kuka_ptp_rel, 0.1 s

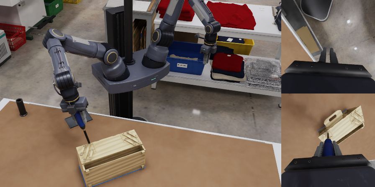R joints 84 39 73 79 -48 76 25, 425 -526 302, 16 13 -98, 60 77 20, 30. L joints -8 3 -23 116 -21 58 11, 345 329 313, 0 -1 -100, -26 97 -1, 11. Torso joints 594. Base. Camera 1339 -798 1186, -66 43 -62, 54 84 2

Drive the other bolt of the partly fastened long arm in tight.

R: PTP_REL {A1 0.03, A2 0.06, A3 -0.07, A4 0.14, A5 -0.05, A6 -0.17, A7 0.03}
R: GRIP(0.4)
